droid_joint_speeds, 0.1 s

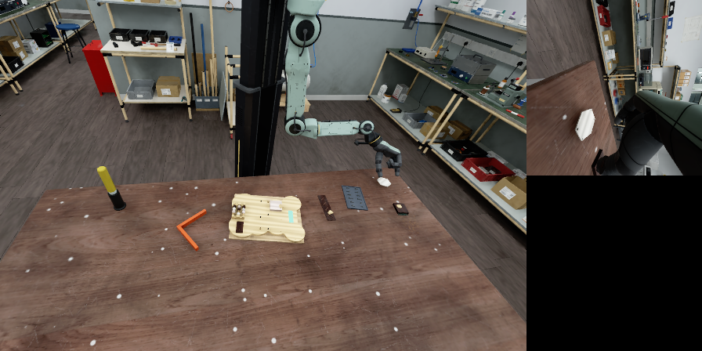R joints -41 0 100 -32 -52 -21, 563 264 843, 59 -41 -69, 58 82 0, 49, tips 20 9 149, 20 102 150, 8 52 90, -14 49 80. Torso joints 686. Base. Camera 687 -853 1592, -47 56 -68, 71 70 9

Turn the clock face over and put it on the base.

[-0.13, 0.03, -0.33, -0.25, 0.17, 0.36, 0.58, 0.000, 0.000, 0.000, 0.000, 0.000, 0.000, 0.000, 0.000, 0.000, 0.000, 0.000, 0.000, 0.000, 0.000, 0.000, 0.00]
